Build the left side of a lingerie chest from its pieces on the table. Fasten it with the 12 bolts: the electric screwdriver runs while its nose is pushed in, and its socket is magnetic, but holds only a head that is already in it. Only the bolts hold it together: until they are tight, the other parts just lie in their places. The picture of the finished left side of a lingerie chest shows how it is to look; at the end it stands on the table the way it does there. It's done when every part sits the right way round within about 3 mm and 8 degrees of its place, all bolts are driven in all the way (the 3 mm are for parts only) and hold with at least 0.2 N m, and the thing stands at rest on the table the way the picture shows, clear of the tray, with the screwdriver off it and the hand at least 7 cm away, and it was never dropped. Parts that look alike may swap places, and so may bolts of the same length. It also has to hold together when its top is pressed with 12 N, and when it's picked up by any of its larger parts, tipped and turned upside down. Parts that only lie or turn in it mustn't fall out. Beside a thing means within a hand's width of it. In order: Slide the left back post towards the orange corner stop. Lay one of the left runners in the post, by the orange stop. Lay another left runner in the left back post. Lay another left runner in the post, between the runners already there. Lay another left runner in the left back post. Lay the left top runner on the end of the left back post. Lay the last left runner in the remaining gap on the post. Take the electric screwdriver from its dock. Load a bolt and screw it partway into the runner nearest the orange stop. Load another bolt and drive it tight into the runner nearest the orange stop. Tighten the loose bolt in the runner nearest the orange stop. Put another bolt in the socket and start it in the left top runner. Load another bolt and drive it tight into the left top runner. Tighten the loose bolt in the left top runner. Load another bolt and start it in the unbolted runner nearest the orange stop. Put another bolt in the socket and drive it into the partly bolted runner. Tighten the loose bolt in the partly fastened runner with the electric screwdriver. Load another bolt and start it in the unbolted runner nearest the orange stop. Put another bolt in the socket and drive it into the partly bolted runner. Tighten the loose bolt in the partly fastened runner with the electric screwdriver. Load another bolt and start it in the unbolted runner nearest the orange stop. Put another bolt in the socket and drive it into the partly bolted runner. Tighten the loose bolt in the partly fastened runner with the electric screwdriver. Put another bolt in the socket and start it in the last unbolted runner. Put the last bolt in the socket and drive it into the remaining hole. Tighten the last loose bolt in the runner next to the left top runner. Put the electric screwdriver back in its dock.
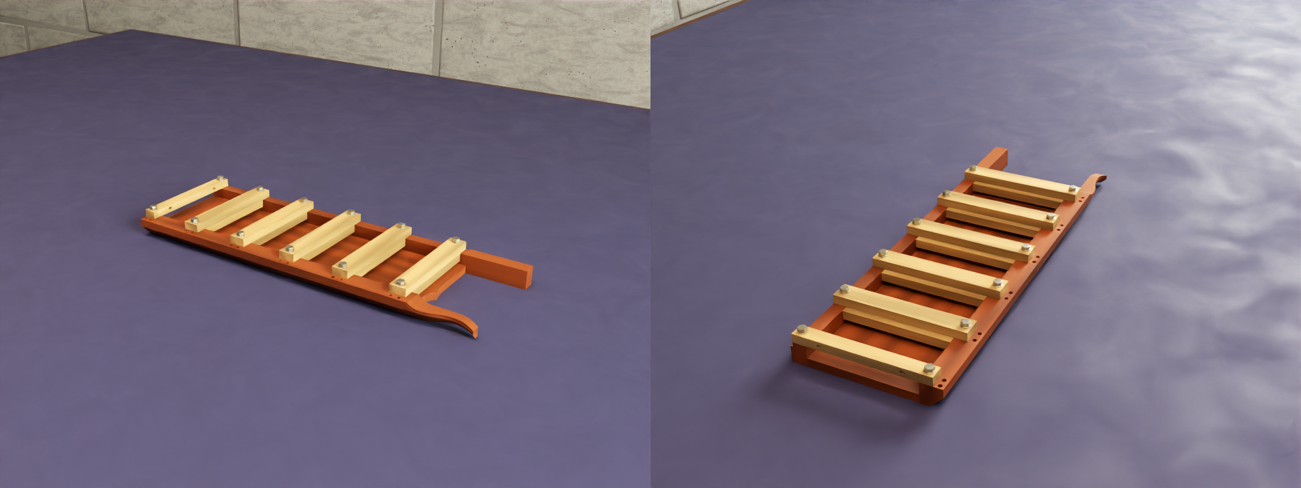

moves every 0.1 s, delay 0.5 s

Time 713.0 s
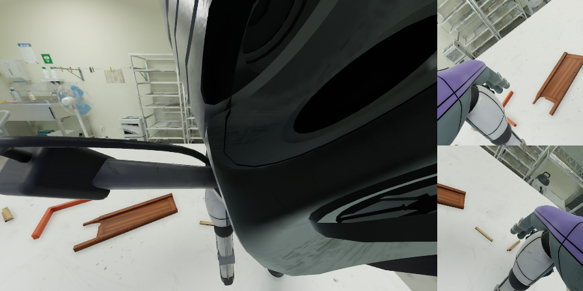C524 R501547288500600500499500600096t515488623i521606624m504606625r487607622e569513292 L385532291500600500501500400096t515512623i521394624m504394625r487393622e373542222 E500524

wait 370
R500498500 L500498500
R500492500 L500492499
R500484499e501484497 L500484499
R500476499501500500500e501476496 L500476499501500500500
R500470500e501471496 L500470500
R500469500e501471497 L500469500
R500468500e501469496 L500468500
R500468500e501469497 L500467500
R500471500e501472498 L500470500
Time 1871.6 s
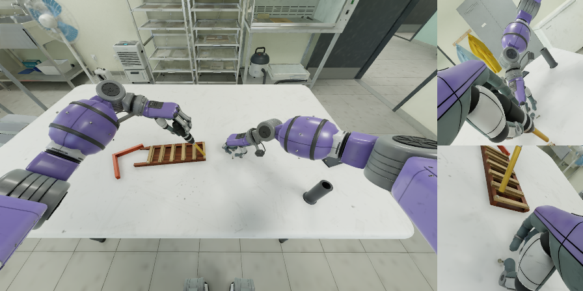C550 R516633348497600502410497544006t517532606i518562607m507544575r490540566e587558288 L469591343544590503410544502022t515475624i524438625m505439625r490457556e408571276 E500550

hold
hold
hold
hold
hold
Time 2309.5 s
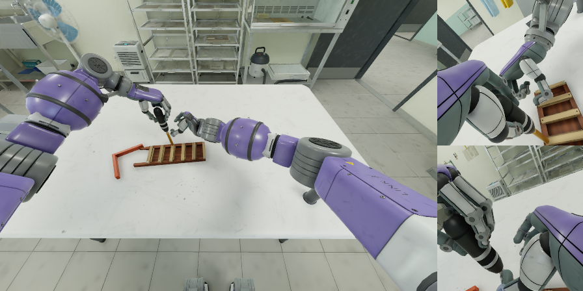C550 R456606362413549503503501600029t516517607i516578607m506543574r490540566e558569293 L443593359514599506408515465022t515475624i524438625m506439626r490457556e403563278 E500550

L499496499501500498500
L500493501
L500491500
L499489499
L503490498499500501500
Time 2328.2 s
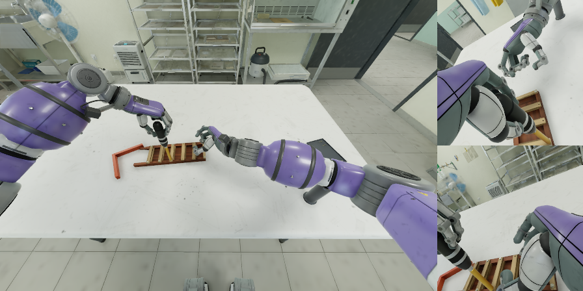C550 R477602340413548502502500600029t516517607i516578607m506543574r490540566e585572280 L450590341504600500406504467022t515475624i524437625m506439626r490457556e396561271 E500550

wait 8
Lm499511495
hold
hold
hold
hold
hold
hold
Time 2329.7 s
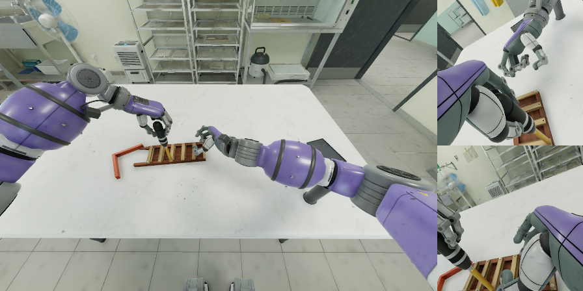C550 R477602340413548502502500600029t516517607i516578607m506543574r490540566e585572280 L450590341504600500406504467022t515475624i524437625m506439626r490457556e396561271 E500550

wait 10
Lt501478494
hold
hold
R496500500 L500500500
R486498500
R475497501 L500501499
R465497501
R461499502e466506511
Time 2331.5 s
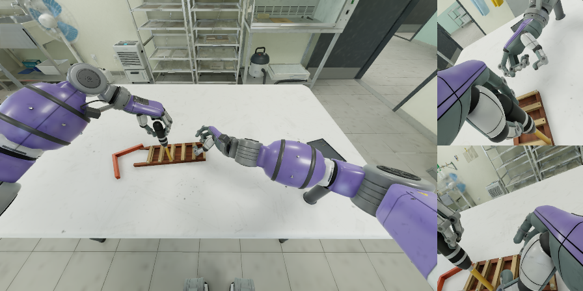C550 R477602340413548502502500600029t516517607i516578607m506543574r490540566e585572280 L450590341504600500406504467022t515475624i524437625m505439626r490457556e396561271 E500550

R460500501
R464500501
R468501500
R476500500
R487500500
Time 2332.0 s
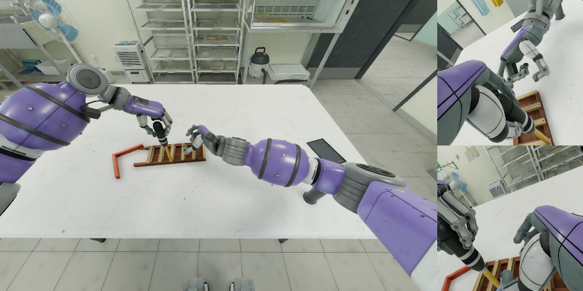C550 R464602340412548501502500600029t516517607i516578607m506543574r490540566e574575284 L450590341504600500406504467022t515475624i524437625m505439626r490457556e396561271 E500550

hold
hold
hold
hold
R497500500t500503500
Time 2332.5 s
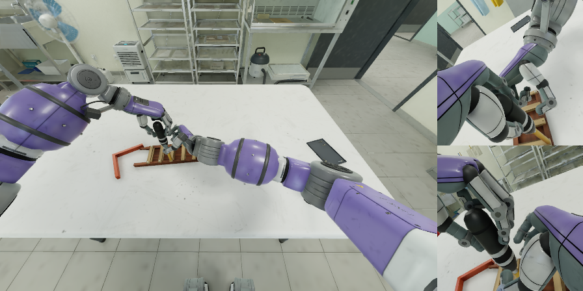C550 R450602341412548501502500600029t516517607i516578607m506543574r490540566e562578286 L450591341504600500406504467022t515475624i524437625m505439626r490457556e396561271 E500550

R492499501t501506499i501494499m500500499r500500499
R491499501t501512498i502489497m500500497r500500497
R495499501500500499500t502517495i503482494
R499500500t502519494i503483493m500500497r500500497
Rt502516494i502486495m500500497r500500497e501497503
Rt502518493i503485494m500500497
Ri503484494m500500497r500500497
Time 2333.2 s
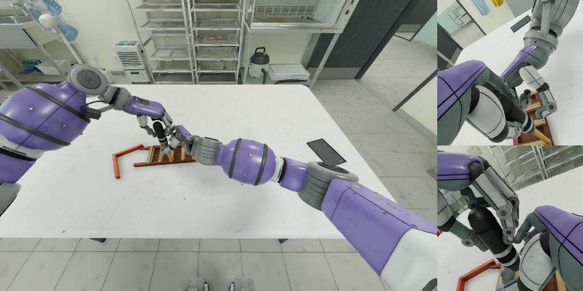C550 R448602341412548501502500600024t516520606i516575607m506543574r490540565e558578287 L450591341504600500406504467022t515475624i524437625m505439626r490457556e396561271 E500550

Rt501519491i503482493m500500497r500501497
Rm500500497
Rt501519490m500500497r500501498
Rt502520490m500500497r500501498
Rm500501498
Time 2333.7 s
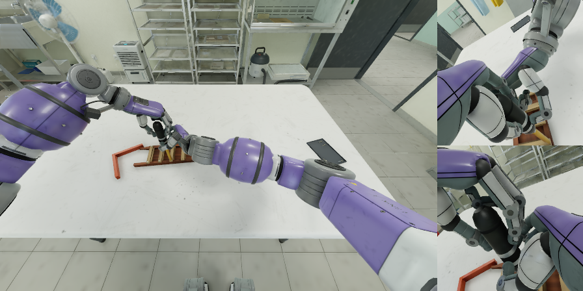C550 R447602341413549502502500600013t518527606i518568606m506543569r490540561e559577288 L449590341504600500406504467022t514475624i524438625m505439626r490457556e396561271 E500550

Rr500501499 Lt503478493
Rm500501499r500501499
Rm500501499
hold
hold
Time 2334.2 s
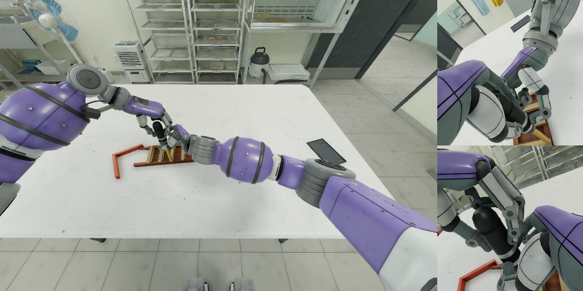C550 R447601341413549502502500600013t517527607i517567606m506544564r490542557e559577288 L449590341504600500406504467022t514475624i524438625m505439626r490457556e396561271 E500550

hold
hold
hold
hold
Rt501520490 Lt504478494
